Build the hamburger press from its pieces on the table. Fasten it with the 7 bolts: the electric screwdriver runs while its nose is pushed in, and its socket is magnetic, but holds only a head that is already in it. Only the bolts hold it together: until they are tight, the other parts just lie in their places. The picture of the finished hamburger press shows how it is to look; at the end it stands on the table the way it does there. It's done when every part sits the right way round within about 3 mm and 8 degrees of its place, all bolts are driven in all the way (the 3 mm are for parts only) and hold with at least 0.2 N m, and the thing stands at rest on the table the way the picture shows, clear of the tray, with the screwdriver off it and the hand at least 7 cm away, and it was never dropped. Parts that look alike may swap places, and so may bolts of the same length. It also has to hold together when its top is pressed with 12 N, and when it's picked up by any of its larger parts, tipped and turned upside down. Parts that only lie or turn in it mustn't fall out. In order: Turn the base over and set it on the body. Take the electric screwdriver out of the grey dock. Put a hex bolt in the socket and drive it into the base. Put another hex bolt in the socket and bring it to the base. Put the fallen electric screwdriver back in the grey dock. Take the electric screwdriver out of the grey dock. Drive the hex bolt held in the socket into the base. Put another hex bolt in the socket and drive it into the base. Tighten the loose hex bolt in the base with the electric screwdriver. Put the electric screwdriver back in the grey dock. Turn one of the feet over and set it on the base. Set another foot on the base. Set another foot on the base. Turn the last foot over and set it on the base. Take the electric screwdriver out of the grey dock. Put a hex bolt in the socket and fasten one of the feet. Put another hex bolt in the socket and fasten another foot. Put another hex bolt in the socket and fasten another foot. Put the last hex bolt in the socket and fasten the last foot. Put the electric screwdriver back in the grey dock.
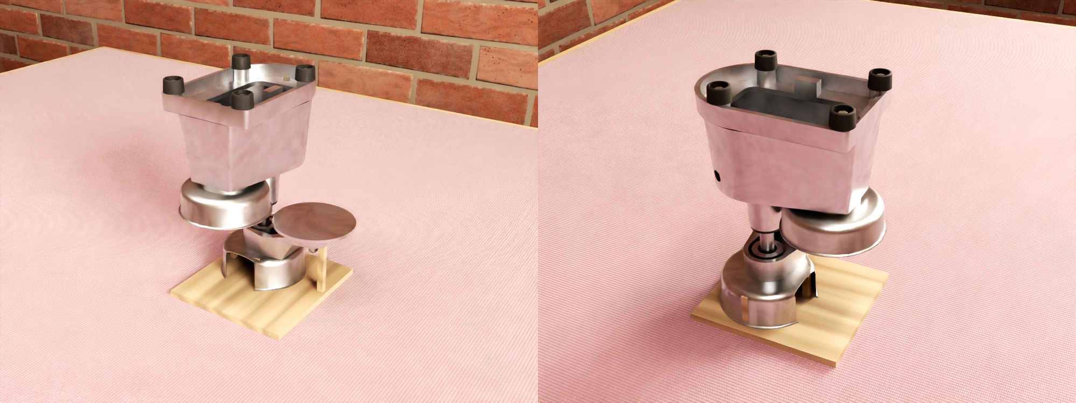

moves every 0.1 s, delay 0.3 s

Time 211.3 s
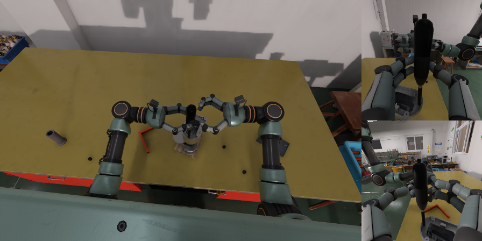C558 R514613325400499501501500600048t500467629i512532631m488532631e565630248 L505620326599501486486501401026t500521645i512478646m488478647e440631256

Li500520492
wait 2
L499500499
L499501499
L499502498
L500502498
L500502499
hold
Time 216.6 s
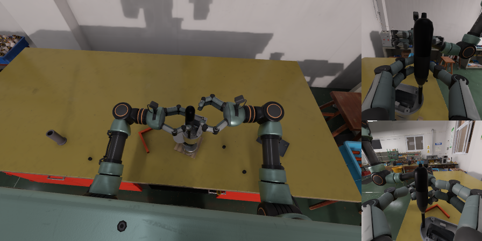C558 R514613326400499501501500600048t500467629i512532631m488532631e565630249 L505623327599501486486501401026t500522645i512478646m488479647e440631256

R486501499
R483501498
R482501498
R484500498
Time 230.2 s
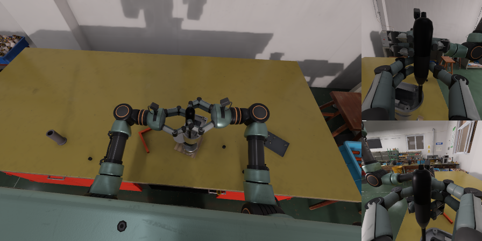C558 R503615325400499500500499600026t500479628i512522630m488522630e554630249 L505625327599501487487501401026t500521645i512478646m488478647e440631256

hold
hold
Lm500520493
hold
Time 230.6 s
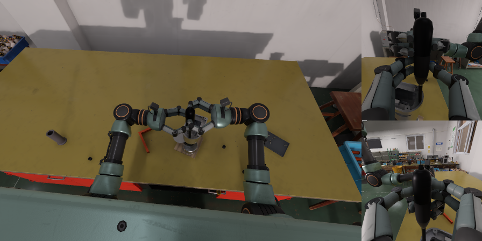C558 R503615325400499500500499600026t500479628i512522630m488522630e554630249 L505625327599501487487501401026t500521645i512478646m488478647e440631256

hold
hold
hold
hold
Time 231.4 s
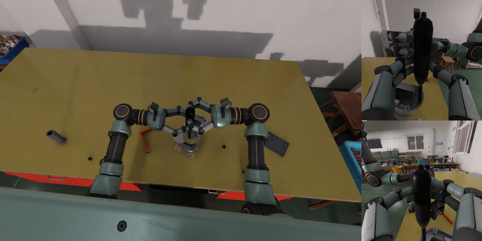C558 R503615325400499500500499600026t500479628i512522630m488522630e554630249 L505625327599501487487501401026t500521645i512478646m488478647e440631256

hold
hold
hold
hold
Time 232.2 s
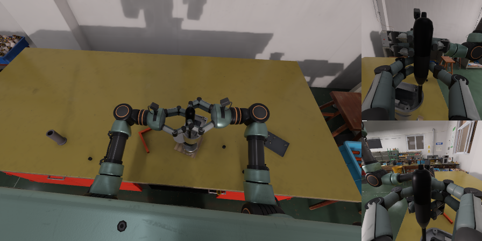C558 R503615325400499500500499600026t500479628i512522630m488522630e554630249 L505625327599501487487501401026t500521645i512478646m488478647e440631256

hold
hold
hold
hold
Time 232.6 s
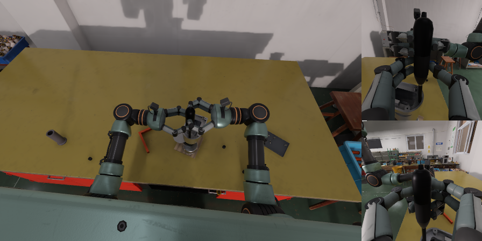C558 R503615325400499500500499600026t500479628i512522630m488522630e554630249 L505625327599501487487501401026t500521645i512478646m488478647e440631256

hold
hold
hold
hold
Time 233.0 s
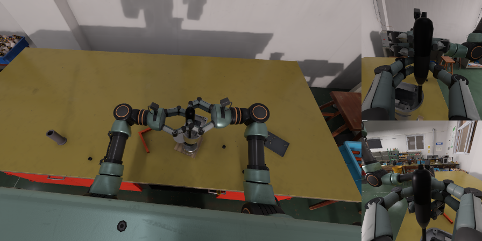C558 R503615325400499500500499600026t500479628i512522630m488522630e554630249 L505625327599501487487501401026t500521645i512478646m488478647e440631256

hold
hold
hold
hold
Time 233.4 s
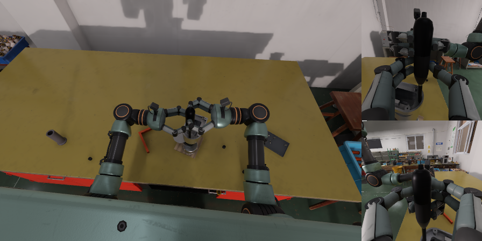C558 R503615325400499500500499600026t500479628i512522630m488522630e554630249 L505625327599501487487501401026t500521645i512478646m488478647e440631256

hold
hold
hold
hold
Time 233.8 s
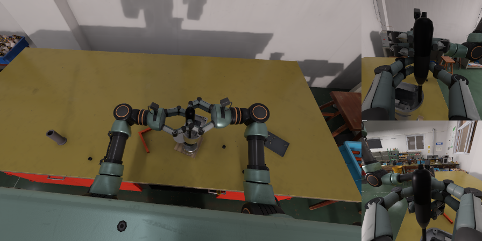C558 R503615325400499500500499600026t500479628i512522630m488522630e554630249 L505625327599501487487501401026t500521645i512478646m488478647e440631256

hold
hold
hold
hold
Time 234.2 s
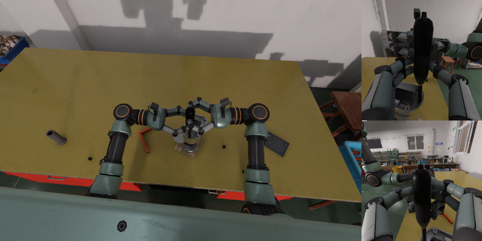C558 R503615325400499500500499600026t500479628i512522630m488522630e554630249 L505625327599501487487501401026t500521645i512478646m488478647e440631256

hold
hold
hold
hold
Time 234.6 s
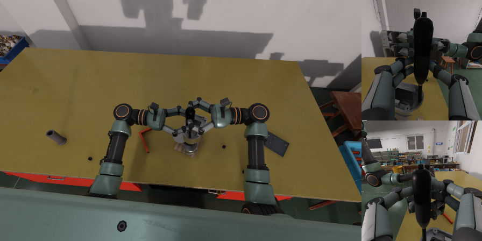C558 R503615325400499500500499600026t500479628i512522630m488522630e554630249 L505625327599501487487501401026t500521645i512478646m488478647e440631256

Rm500490495
hold
hold
hold
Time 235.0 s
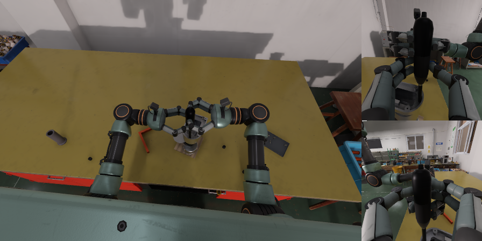C558 R503615325400499500500499600026t500479628i512522630m488522630e554630249 L505625327599501487487501401026t500521645i512478646m488478647e440631256

hold
hold
hold
hold
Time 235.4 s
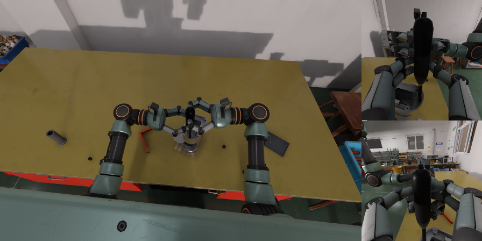C558 R503615325400499500500499600026t500479628i512522630m488521630e554630249 L505625327599501486486501401026t500521645i512478646m488478647e440631256

hold
hold
hold
hold
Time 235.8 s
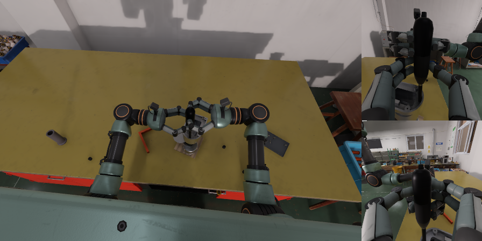C558 R503615325400499500500499600026t500479628i512522630m488521630e554630249 L505625327599501486486501401026t500521645i512478646m488478647e440631256

Lt500476489
hold
hold
hold
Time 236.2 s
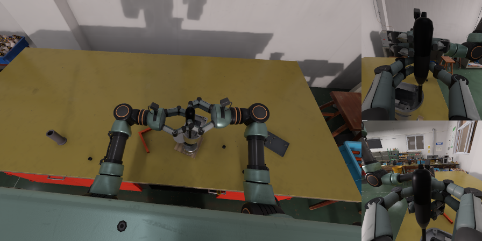C558 R503615325400499500500499600026t500479628i512522630m488521630e554630249 L505625327599501486486501401026t500521645i512478646m488478647e440631256

Ri500490496
hold
hold
hold
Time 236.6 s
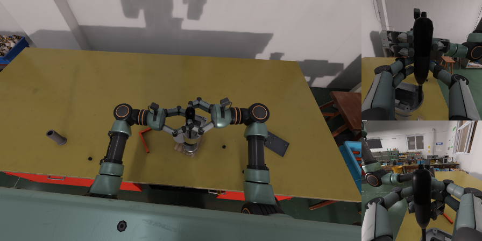C558 R503615325400499500500499600026t500479628i512522630m488521630e554630249 L505625327599501486486501401026t500521645i512478646m488478647e440631256

hold
hold
hold
hold
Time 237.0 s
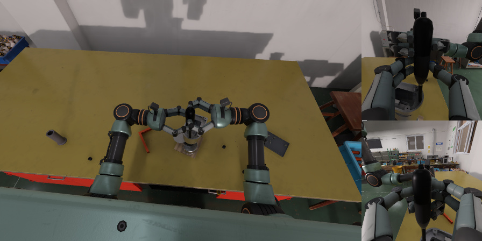C558 R503615325400499500500499600026t500479628i512522630m488521630e554630249 L505625327599501486486501401026t500521645i512478646m488478647e440631256

hold
hold
hold
hold
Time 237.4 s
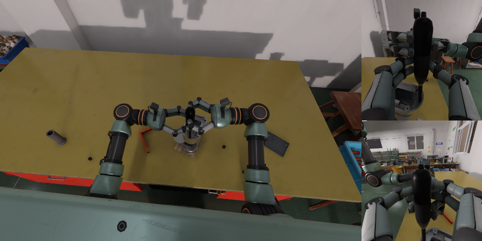C558 R503615325400499500500499600026t500479628i512522630m488521630e554630249 L505625327599501487487501401026t500521645i512478646m488478647e440631256

hold
hold
hold
hold
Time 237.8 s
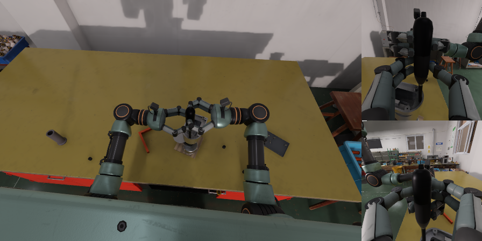C558 R503615325400499500500499600026t500479628i512522630m488521630e554630249 L505625327599501487487501401026t500521645i512478646m488478647e440631256

hold
Rm500491496
hold
hold
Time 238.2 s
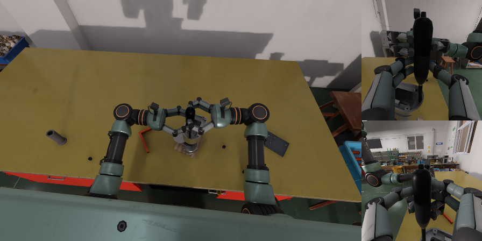C558 R503615325400499500500499600026t500479628i512522630m488521630e554630249 L505625327599501487487501401026t500521645i512478646m488478647e440631256

hold
hold
hold
hold
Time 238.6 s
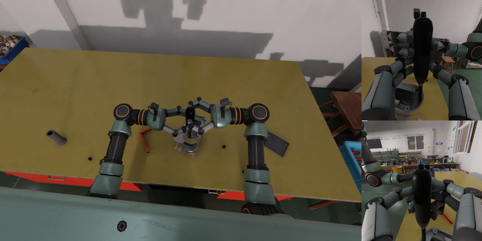C558 R503615325400499500500499600026t500479628i512522630m488521630e554630249 L505625327599501487487501401026t500521645i512478646m488478647e440631256

hold
hold
hold
hold
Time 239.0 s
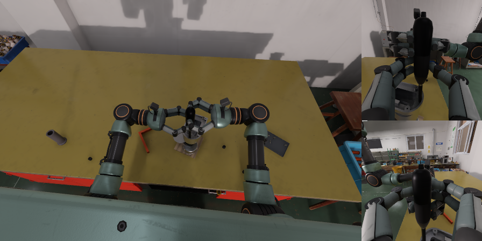C558 R503615325400499500500499600026t500479628i512522630m488521630e554630249 L505625327599501487487501401026t500521645i512478646m488478647e440631256

hold
hold
hold
hold
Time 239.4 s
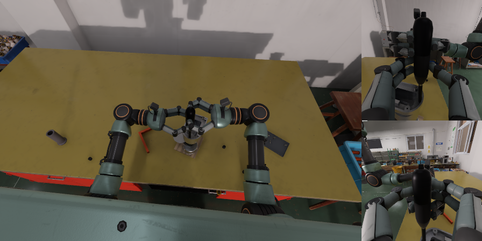C558 R503615325400499500500499600026t500479628i512522630m488521630e554630249 L505625327599501487487501401026t500521645i512478646m488478647e440631256

hold
hold
hold
hold
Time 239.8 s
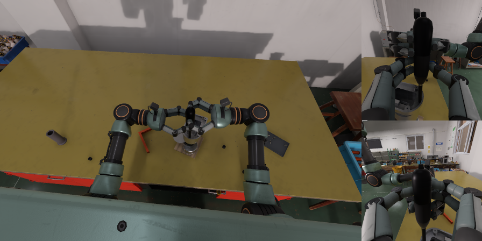C558 R503615325400499500500499600026t500479628i512522630m488521630e554630249 L505625327599501487487501401026t500521645i512478646m488478647e440631256

hold
hold
hold
hold
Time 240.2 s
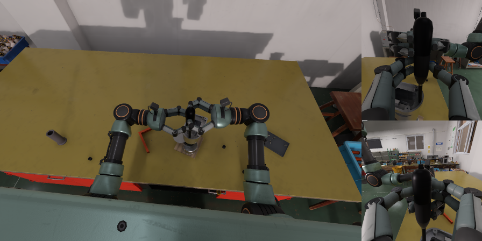C558 R503615325400499500500499600026t500479628i512522630m488521630e554630249 L505625327599501487487501401026t500521645i512478646m488478647e440631256

R501499499 L499499499
R501497499 L499497499
R501495499 L499496499
R501494500 L499495499
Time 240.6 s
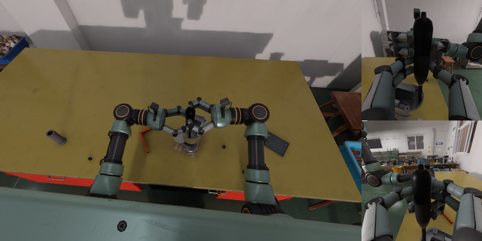C558 R503615325400499500500499600026t500479628i512522630m488522630e554630249 L505624327599501487487501401026t500521645i512478646m488478647e440631256

R501495500 L499496499
R501494499 L499496499t500476490
hold
L499497498
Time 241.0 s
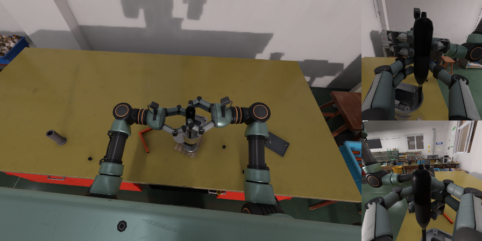C558 R503614325400499500500500600026t500479628i512522630m488521630e554630248 L505623327599501487487501401026t500521645i512478646m488478647e440631256

hold
hold
hold
hold
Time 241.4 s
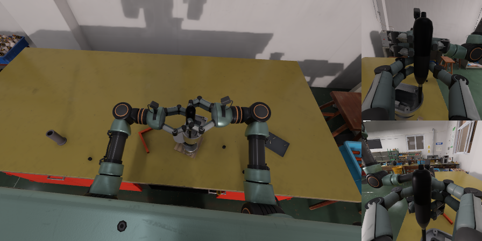C558 R503613325400499500500500600026t500479628i512522630m488522630e554630248 L505623327599501486486501401026t500521645i512478646m488478647e440631256

hold
hold
hold
hold
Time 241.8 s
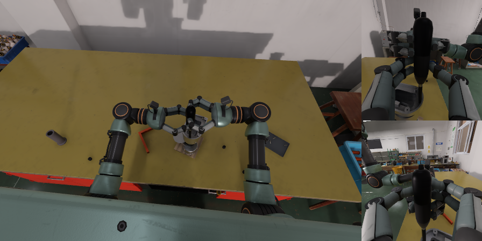C558 R503613325400499500500500600026t500479628i512522630m488522630e554630248 L505623327599501486486501401026t500521645i512478646m488478647e440631256

hold
hold
hold
hold
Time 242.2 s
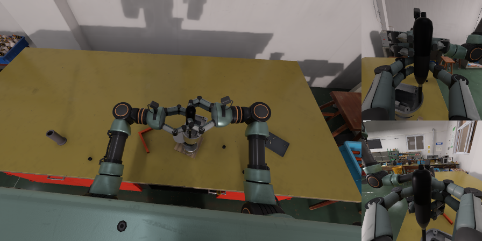C558 R503613325400499500500500600026t500479628i512522630m488522630e554630248 L505623327599501486486501401026t500521645i512478646m488478647e440631256

hold
hold
hold
hold
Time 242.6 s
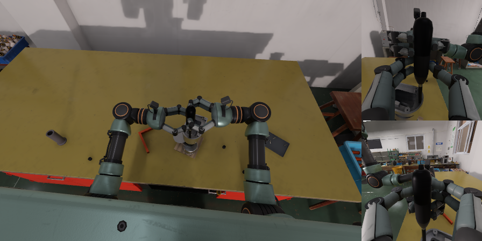C558 R503613325400499500500500600026t500479628i512522630m488522630e554630248 L505623327599501486486501401026t500521645i512478646m488478647e440631256

hold
hold
hold
hold
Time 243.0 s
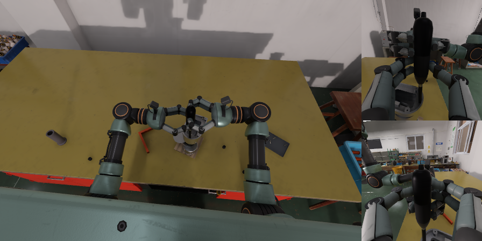C558 R503613325400499500500500600026t500479628i512522630m488522630e554630248 L505623327599501486486501401026t500521645i512478646m488478647e440631256

hold
hold
hold
hold
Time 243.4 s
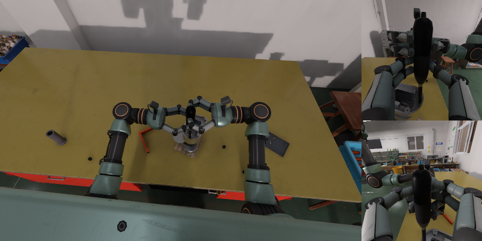C558 R503613325400499500500500600026t500479628i512522630m488522630e554630248 L505623327599501486486501401026t500521645i512478646m488478647e440631256

hold
hold
hold
hold
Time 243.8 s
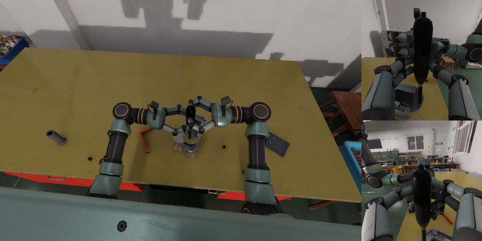C558 R503613325400499500500500600026t500479628i512522630m488522630e554630248 L505623327599501486486501401026t500521645i512478646m488478647e440631256

hold
hold
hold
hold
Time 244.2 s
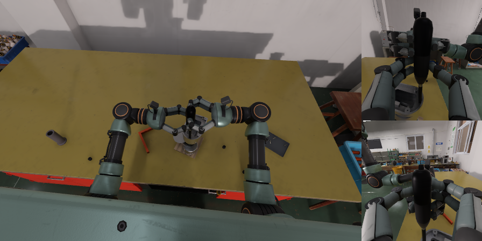C558 R503613325400499500500500600026t500479628i512522630m488522630e554630248 L505623327599501486486501401026t500521645i512478646m488478647e440631256

hold
hold
hold
hold
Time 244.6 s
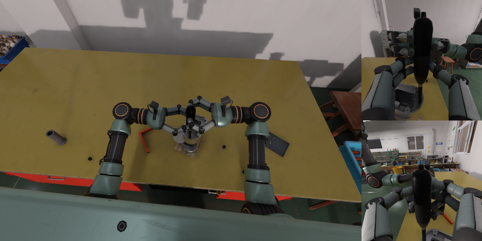C558 R503613325400499500500500600026t500479628i512522630m488522630e554630248 L505623327599501486486501401026t500521645i512478646m488478647e440631256

hold
hold
hold
hold
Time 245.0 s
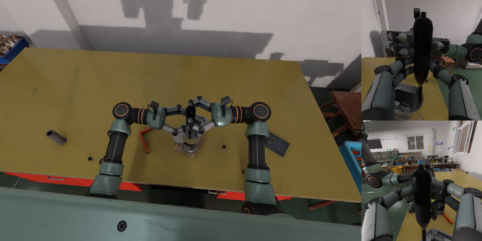C558 R503613325400499500500500600026t500479628i512522630m488522630e554630248 L505623327599501486486501401026t500521645i512478646m488478647e440631256

hold
hold
Li500521492
hold
Rt500508496i500493498m500494498
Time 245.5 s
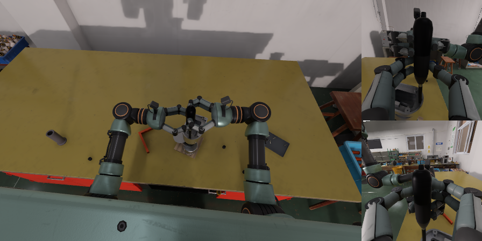C558 R503613325400499500500500600026t500479628i512522630m488522630e554630248 L505623327599501486486501401026t500521645i512478646m488478647e440631256

Rt500501500i500499500m500499500
Rt500499500i500501500m500501500
Rt500498500i500502500m500502500
L499498499
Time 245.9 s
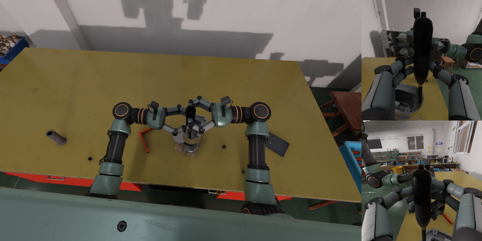C558 R503613325400499500500500600027t500478629i512522630m488522630e554630248 L505623327599501486486501401026t500521645i512478646m488478647e440631256

hold
R501499499t500494500i500505500m500505500
R504499499t500492500i500506500m500506500 L500497499
R509500499t500493501 L500495499
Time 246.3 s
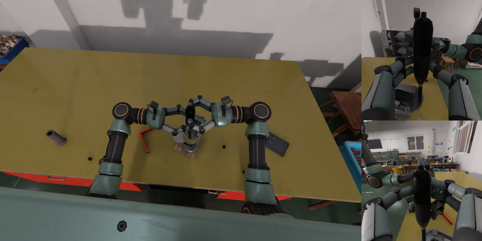C558 R504613325400499500500499600031t500476629i512525631m488524631e554630249 L505623327599501486486501401026t500521645i512478646m488478647e440631256

R514500499t500494501i500504500m500505500 L500493498
R518500499t500497501 L500492498
R519498498t500498500 L500491499
R517498498i500501500 L500489499
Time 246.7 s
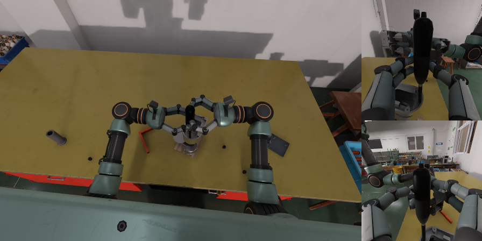C558 R507613325400499500500500600045t500468630i512530631m488530631e558630248 L505622326599501486486501401026t500521645i512478646m488478647e440631256

R512499499 L500489499
R507500499 L500491499
R503499499 L499493499
hold
